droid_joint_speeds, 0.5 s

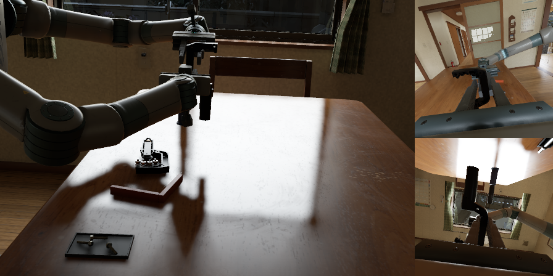R joints 66 27 -72 89 -30 33 -80, 645 116 227, 0 100 0, -100 0 0, 20. L joints 73 51 -67 90 -32 57 -70, 646 129 266, 0 -97 -23, -100 0 0, 38. Torso joints 602. Base. Camera 748 -1251 490, -3 95 -31, 100 5 4

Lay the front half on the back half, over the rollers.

[0.00, 0.00, 0.00, 0.00, 0.00, 0.00, 0.00, 1.00, -0.01, 0.09, 0.06, -0.07, 0.05, 0.16, -0.05, 0.70, 0.000, 0.000, 0.000, 0.000]
